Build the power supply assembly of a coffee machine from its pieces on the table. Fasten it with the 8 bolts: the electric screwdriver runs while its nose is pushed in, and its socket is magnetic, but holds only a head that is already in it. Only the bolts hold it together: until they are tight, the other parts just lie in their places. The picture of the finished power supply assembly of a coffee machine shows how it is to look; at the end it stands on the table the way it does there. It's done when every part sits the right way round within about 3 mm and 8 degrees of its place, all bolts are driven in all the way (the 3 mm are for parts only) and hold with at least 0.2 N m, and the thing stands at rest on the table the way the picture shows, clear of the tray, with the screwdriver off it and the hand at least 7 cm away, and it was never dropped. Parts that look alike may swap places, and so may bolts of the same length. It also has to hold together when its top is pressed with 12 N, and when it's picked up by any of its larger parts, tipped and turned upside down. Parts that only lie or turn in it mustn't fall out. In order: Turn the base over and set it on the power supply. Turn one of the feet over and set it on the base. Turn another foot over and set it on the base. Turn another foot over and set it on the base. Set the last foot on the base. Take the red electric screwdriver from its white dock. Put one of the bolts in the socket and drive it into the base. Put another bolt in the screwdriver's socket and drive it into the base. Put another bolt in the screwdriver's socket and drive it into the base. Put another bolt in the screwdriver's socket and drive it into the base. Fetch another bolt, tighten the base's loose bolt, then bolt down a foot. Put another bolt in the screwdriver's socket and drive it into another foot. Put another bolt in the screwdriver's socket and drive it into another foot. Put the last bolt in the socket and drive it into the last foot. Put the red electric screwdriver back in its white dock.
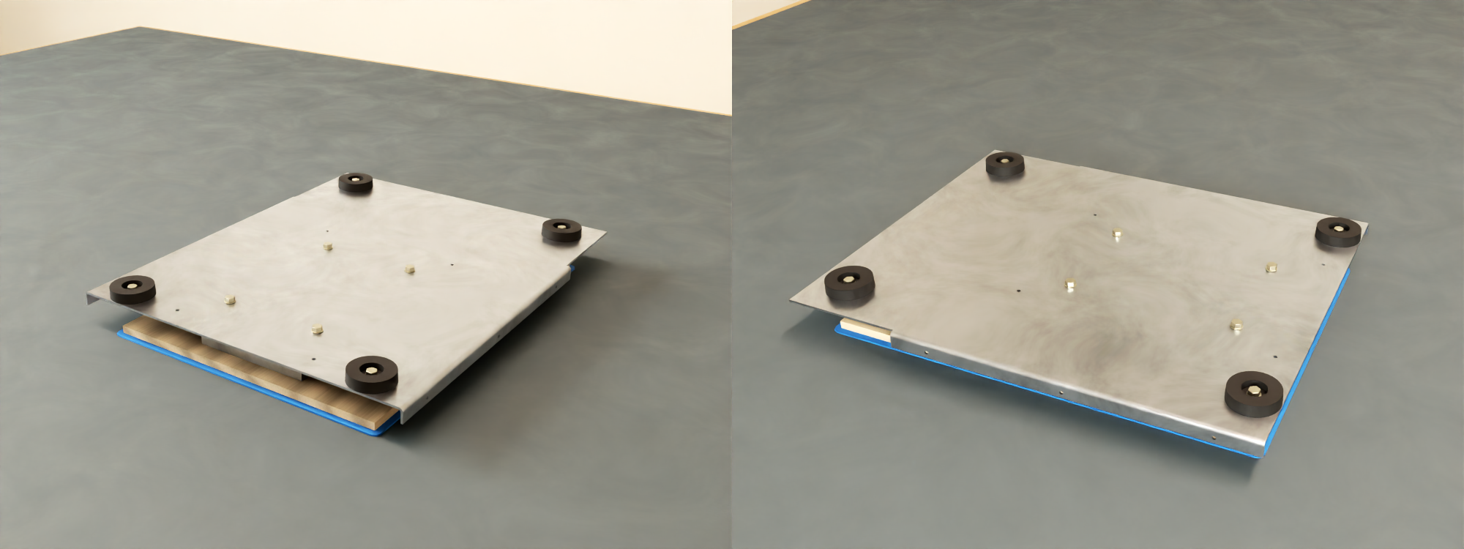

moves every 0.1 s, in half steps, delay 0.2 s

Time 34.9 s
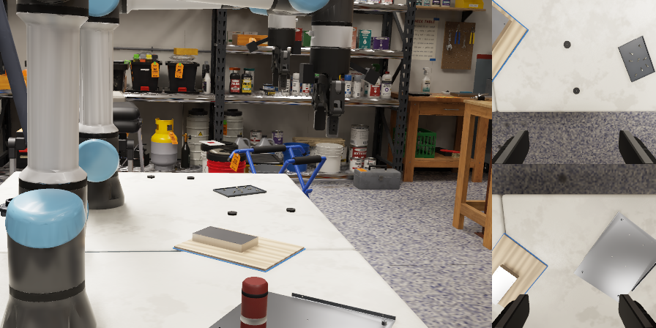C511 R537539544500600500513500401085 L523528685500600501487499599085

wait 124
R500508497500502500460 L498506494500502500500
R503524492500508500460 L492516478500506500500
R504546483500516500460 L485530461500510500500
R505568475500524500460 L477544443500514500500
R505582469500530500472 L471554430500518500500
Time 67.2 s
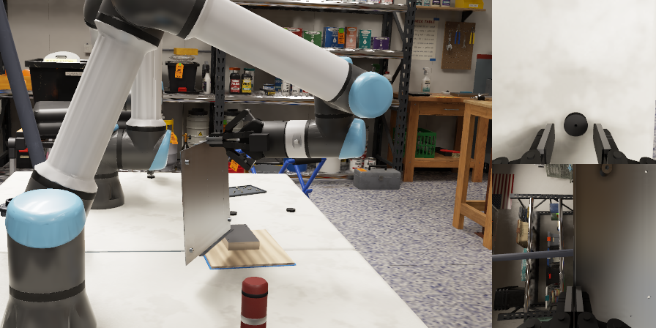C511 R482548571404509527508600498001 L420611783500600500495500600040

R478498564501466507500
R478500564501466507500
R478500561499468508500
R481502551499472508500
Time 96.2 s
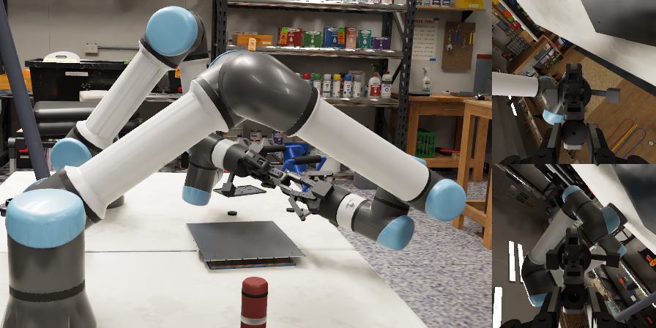C511 R526577602427482566443570456026 L522576606573518434538570561026

hold
hold
R507502496 L497500505
R520506486499500498500 L484496519
R523510483495500494500 L480498535504500505500
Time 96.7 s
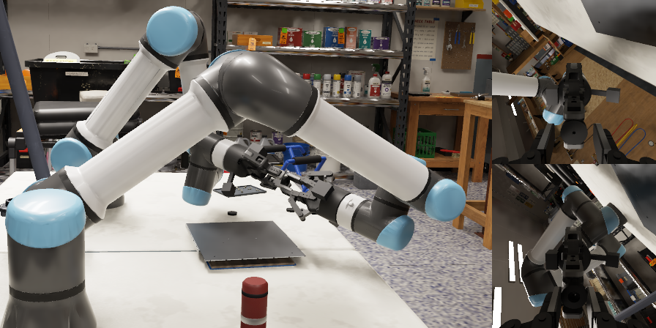C511 R526577602427482566443570456026 L522576606573518434538570561040

R510512499487500485500 L493508553513500515500
R494514521478500477500 L508516567520500523500
R488516529474500472500 L513520573523502527500
R486516530474502470500 L514522572526502528500
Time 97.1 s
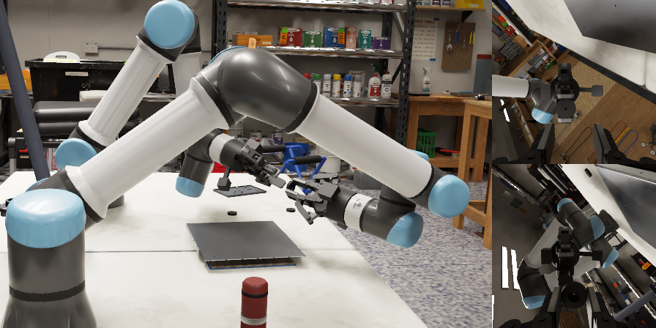C511 R529580601426492567448571452026 L520577615572527435533568565040

R486514530473502468500 L516524574528500529500
R488514529473502468500 L514524575528498529500
R488514529473502468500 L514522575527498532500
R488514529474502470500 L516522574527498532500
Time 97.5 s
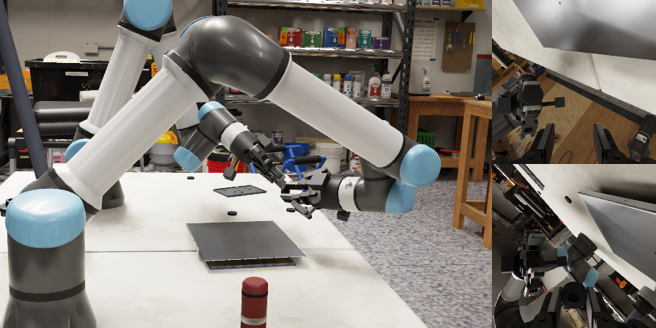C511 R526583607427519565463569438026 L524582631563551442521561577040

R486516530474502470500 L516522574529498531500
R488516529474502470500 L514522575529500531500
R487516527473502468500 L514522575528500529500
R487516527474502470500 L514522575528498529500
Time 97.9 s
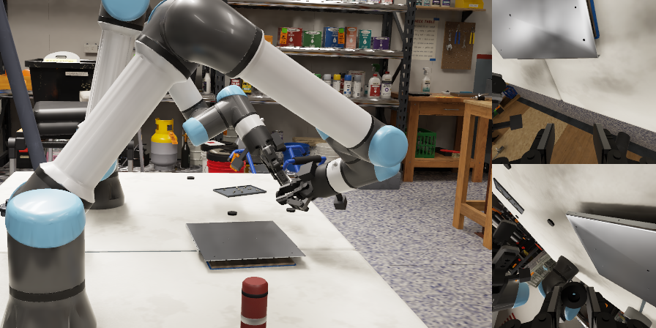C511 R524587614434546559477563426026 L527587647550574454509548587040

R487516527474502470500 L516522576528498529500
R487516527474500470500 L514520575528498529500
R488516529474500470500 L514522575528498529500
R487516527474500470500 L514522575528500529500
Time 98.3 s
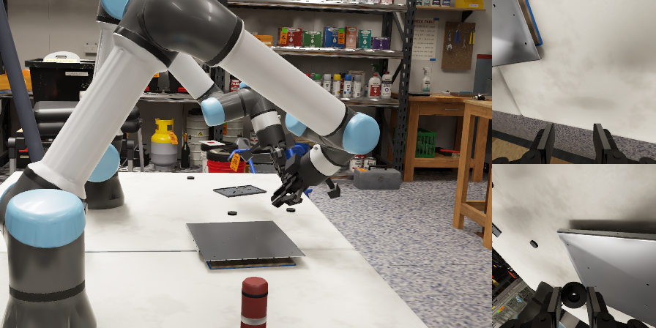C511 R521590620447570548489551415026 L531592664532590469501532595040

R488516526474500470500 L516522576528500529500
R489516528475500471500 L516524574528500526500
R488516529475500471500 L515528566527500525500
R487514527474500470500 L513534552520498520500
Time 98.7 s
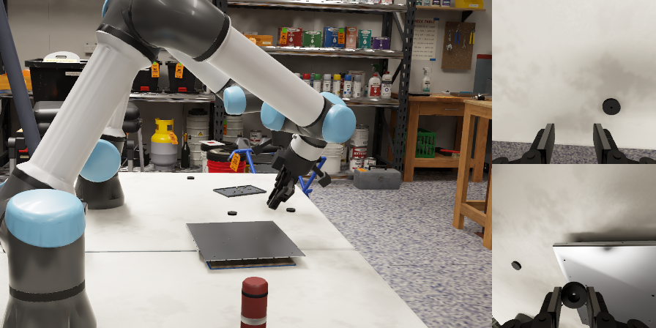C511 R519594626463587533498535406026 L534597680512598488497513599040

R488514526474500470500 L509544532512498511500
R488514526474500472500 L503550513507500505500
R488514526474500472500 L500548503
R490516522478500474500 L499536498
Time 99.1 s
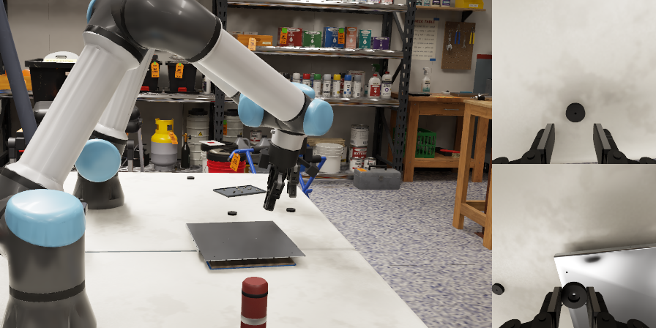C511 R516597632483597516504517401026 L536604690500600499495501600040

R490524516483500480500 L500518500
R494532511490500488500 L502506499
R497536505495500494500
R500528500 L500500500
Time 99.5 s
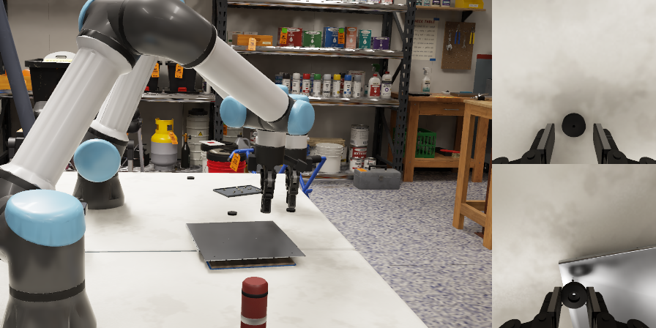C511 R514602636499600501505501400026 L536611690500600500496500600040

R499518498
hold
hold
hold
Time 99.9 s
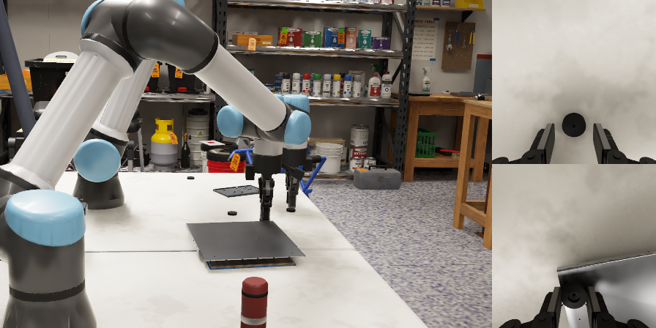C511 R514606636501600500505500400026 L536611690500600500496500600040

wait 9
R500502500 L500504500
R500504500 L503510500
R500506500 L503512500
R503506500 L502512499
L500510500
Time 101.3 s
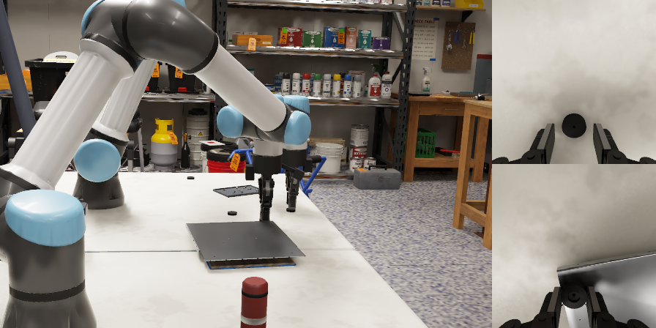C511 R514607636500600500505500400026 L536612690500600500496500600040

R500502500 L500510500
hold
hold
hold
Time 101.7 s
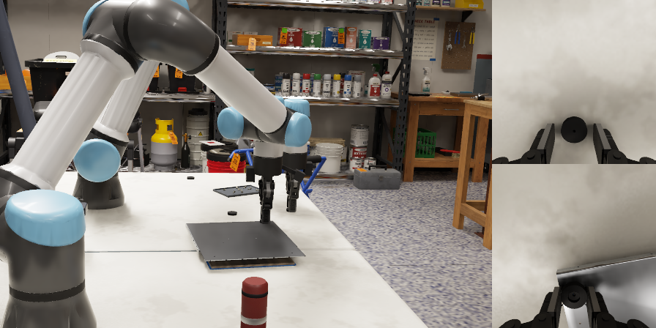C511 R515608636500600500505500400026 L536614690500600500496500600040

R500500500500500500515 L498500501500500500476
R500502500500500500512
L500500500
R500500500
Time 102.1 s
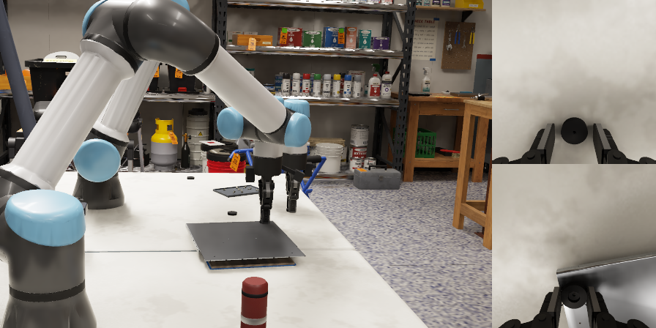C511 R515608636500600500505500400034 L536614690500600500496500600032

hold
hold
R500494500
R500484500
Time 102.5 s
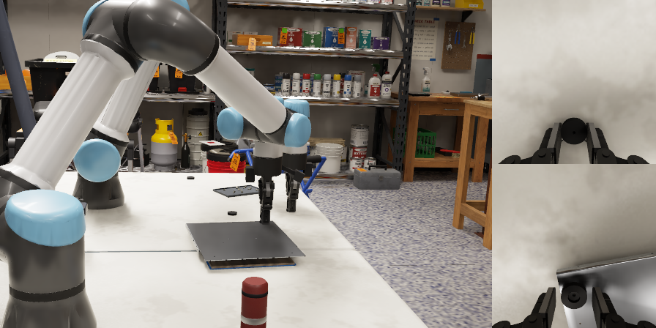C511 R515608636500600500505500400038 L536614690500600500496500600026

R500472500500500500506
R499460498501500502500
R503460492507500508500 L500490500
R510472481516500518500 L500470500
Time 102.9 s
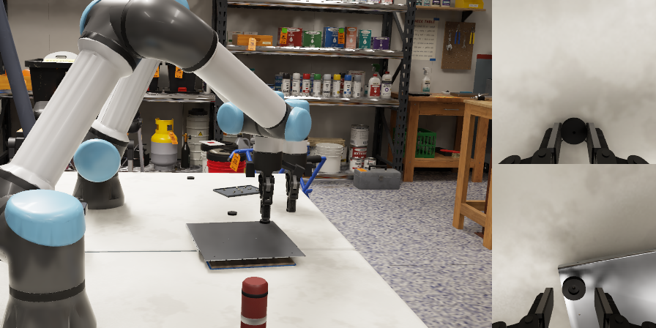C511 R514603636500600500505500400045 L536614690500600500496500600026

R515482474521500524500 L499446493497500497500
R515488471523500527500 L497428479493500492500
R515486469525500529500 L495432457487500488500
R515488469525500529500 L491456437480500480500
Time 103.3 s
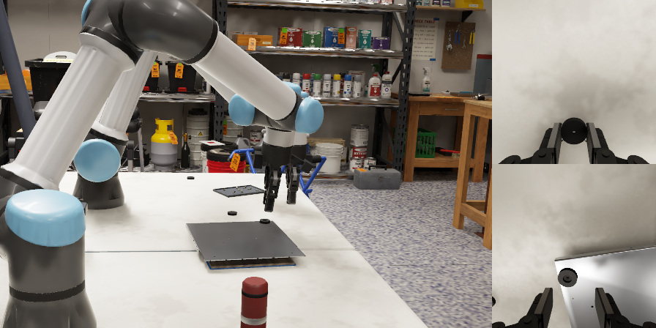C511 R516597632488599512504512401044 L536606689502600499496501600026

R515488471525500529500 L489474425475500474500
R515488471525500529500 L489478420472500471500
R516486470526500528500 L488478418472500471500
R515486471525500529500 L489478420472500471500
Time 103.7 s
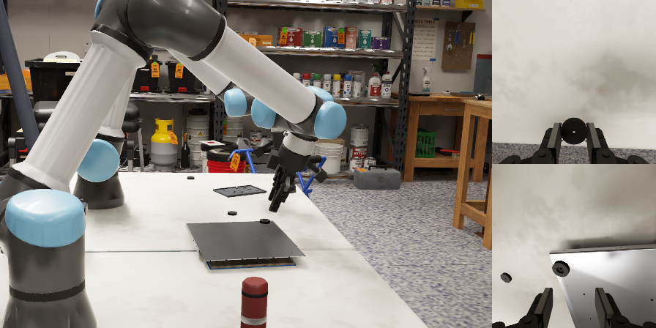C511 R519595626468590529500531405044 L534597675518597484497516599026

R514488470525500529500 L489478420471500469500
R516488470525500529500 L488478418472500471500
R516486470525500529500 L488478418472500471500
R516486470525500529500 L488478418472502471500
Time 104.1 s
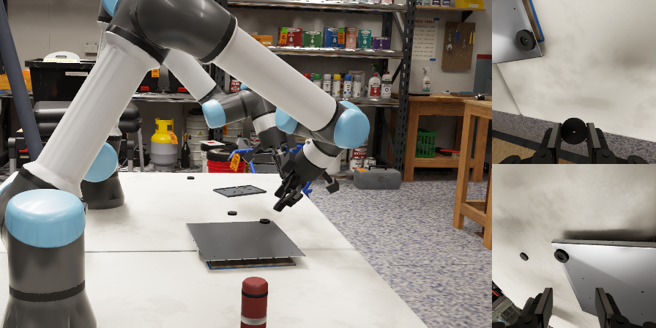C511 R522592619452575545492547412044 L531592658538586467502535594026

R516486470523498527500 L488478421471502472500
R516488470525498529500 L489478420470502471500
R515486471525500529500 L489480420471500469500
R515488469525500529500 L488480421472500471500
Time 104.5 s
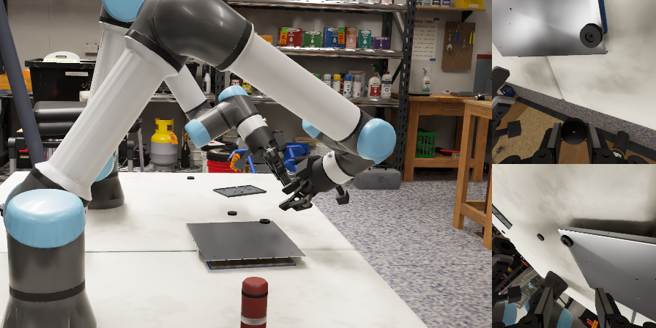C511 R526588613438555557481560422044 L529586640554569451511551585026

R518486469525498529500 L486478420472502471500
R518486469525498529500 L485480418471502469500
R516486470525498529500 L488480421472502471500
R517486467525498529500 L487482424474502472500
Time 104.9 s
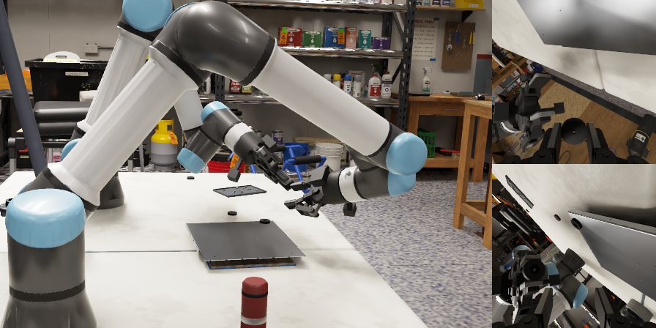C511 R529585606430530565468568434044 L526581623566546441523563574026

R515486469525498529500 L489484438476502476500
R515486469525498529500 L491488455483500480500
R512486474525498529500 L495494473490500488500
R506486479523498527500 L498500486
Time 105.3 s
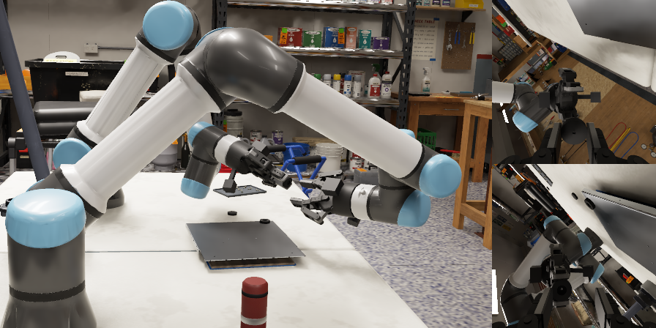C511 R533582600427505568454571446044 L523577609572523435535569563026

R495488494518498521500
R481490511 L500500500
R479492518
R489498509
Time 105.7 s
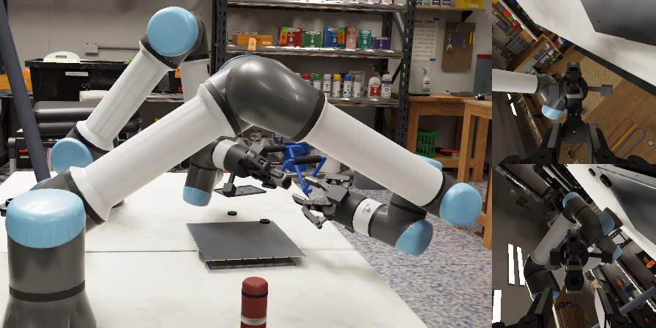C511 R533578597428484567444570456044 L523576606573518434538570561026

hold
hold
hold
hold
hold
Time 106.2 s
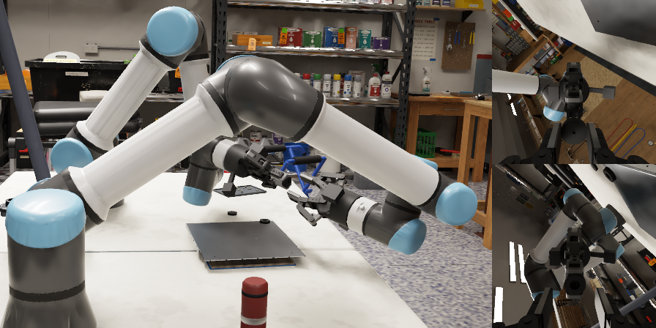C511 R531578599427483567443570456044 L523576606573518434538570561026

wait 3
R497500503
R489498512
R480496520
R479496521
R483496514
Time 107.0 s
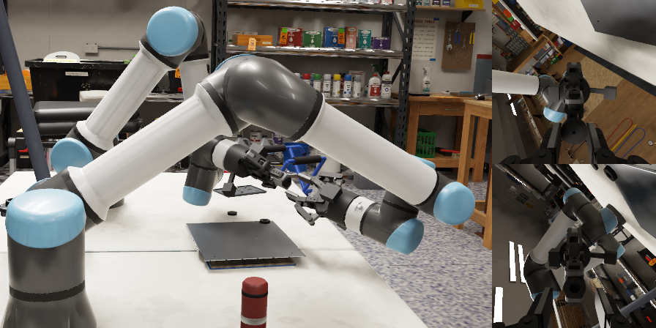C511 R530578600427483566443570456044 L523576606573518434538570561026

R492498507
hold
R500500500500500500472
hold
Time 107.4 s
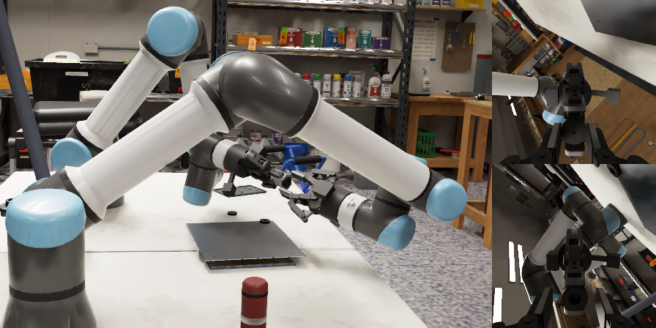C511 R527577603427483566443570456044 L523576606573518434538570561026

hold
hold
hold
hold
hold
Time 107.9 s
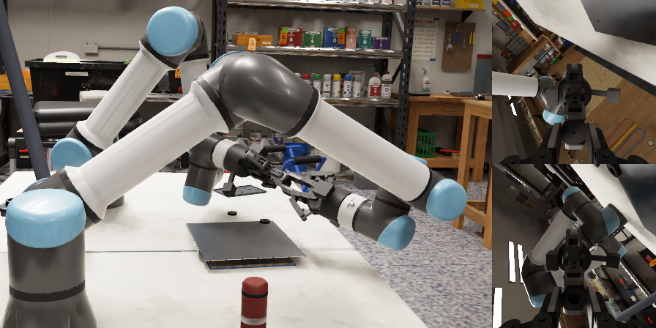C511 R527577603427483566443570456026 L523576606573518434538570561026

hold
hold
hold
hold
L500502500500500500514
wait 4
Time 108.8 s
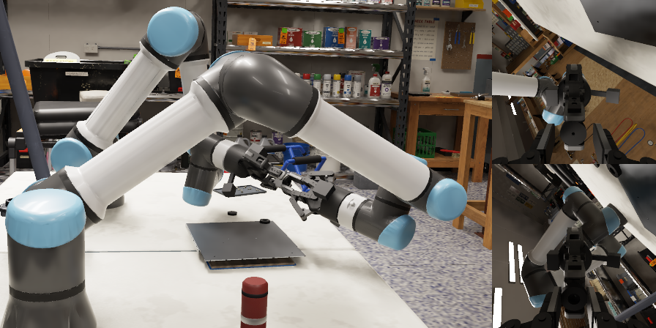C511 R527577603427483566443570456026 L523576606573518434538570561040

hold
R502500499 L498498501
R514504488 L488496513
R524508476497500497500 L474496528503500503500
R518512474488500486500 L471504543510500512500
R506516479478500474500 L473514552518502521500
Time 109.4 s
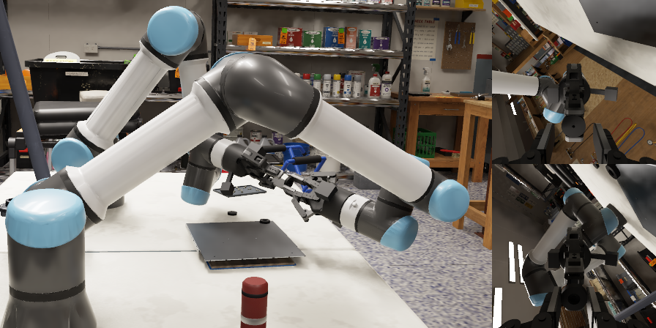C511 R529578601427483567443570456026 L521576608573518434538570561040

R498520483470500468500 L476520558522502526500
R498520483467500465500 L476522561525500529500
R497518484467500462500 L476522561528500529500
R497518484467502462500 L476522561528500529500
